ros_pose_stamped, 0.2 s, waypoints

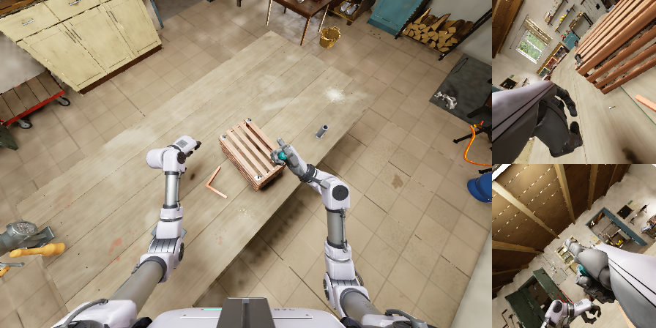R 416 -59 391, -14 99 4, 94 12 32, 0, tips 68 94 80, 21 32 67, 5 29 60, -10 28 57, -27 39 70. L 573 260 133, 23 8 -97, -80 58 -14, 1, tips 16 -34 108, 22 -58 109, 5 -43 74, -11 -40 66, -27 -37 60. Base. Head 0 69. Camera 216 0 869, 36 0 -93, 0 -100 0
right_pose: {position: {x: 0.4157, y: -0.0589, z: 0.3910}, orientation: {x: -0.361, y: -0.591, z: -0.555, w: 0.461}}
right_gripper: {position: 0.0000}
right_thumb: {thumb_x: 0.0683, thumb_y: 0.0938, thumb_z: 0.0797}
right_index: {index_x: 0.0206, index_y: 0.0321, index_z: 0.0670}
right_middle: {middle_x: 0.0050, middle_y: 0.0292, middle_z: 0.0604}
right_ring: {ring_x: -0.0104, ring_y: 0.0275, ring_z: 0.0572}
right_little: {little_x: -0.0270, little_y: 0.0386, little_z: 0.0704}
left_pose: {position: {x: 0.5726, y: 0.2601, z: 0.1325}, orientation: {x: -0.458, y: 0.880, z: -0.015, w: 0.122}}
left_gripper: {position: 0.0013}
left_thumb: {thumb_x: 0.0159, thumb_y: -0.0344, thumb_z: 0.1081}
left_index: {index_x: 0.0219, index_y: -0.0580, index_z: 0.1094}
left_middle: {middle_x: 0.0050, middle_y: -0.0434, middle_z: 0.0740}
left_ring: {ring_x: -0.0113, ring_y: -0.0397, ring_z: 0.0659}
left_little: {little_x: -0.0270, little_y: -0.0373, little_z: 0.0597}
base: {forward: 0.0000, left: 0.0000, turn_left: 0.000}
head: {pan: -0.001, tilt: 1.202}

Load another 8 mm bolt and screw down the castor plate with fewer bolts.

right_pose: {position: {x: 0.4160, y: -0.0586, z: 0.3914}, orientation: {x: -0.362, y: -0.593, z: -0.554, w: 0.458}}
right_gripper: {position: 0.0004}
right_thumb: {thumb_x: 0.0642, thumb_y: 0.0951, thumb_z: 0.0796}
right_index: {index_x: 0.0206, index_y: 0.0340, index_z: 0.0640}
right_middle: {middle_x: 0.0050, middle_y: 0.0328, middle_z: 0.0583}
right_ring: {ring_x: -0.0104, ring_y: 0.0297, ring_z: 0.0533}
right_little: {little_x: -0.0271, little_y: 0.0392, little_z: 0.0677}
left_pose: {position: {x: 0.5186, y: 0.2696, z: 0.1260}, orientation: {x: -0.392, y: 0.916, z: -0.014, w: 0.086}}
left_gripper: {position: 0.0011}
left_index: {index_x: 0.0221, index_y: -0.0580, index_z: 0.1094}
left_middle: {middle_x: 0.0050, middle_y: -0.0434, middle_z: 0.0741}
left_ring: {ring_x: -0.0115, ring_y: -0.0396, ring_z: 0.0663}
left_little: {little_x: -0.0272, little_y: -0.0372, little_z: 0.0598}
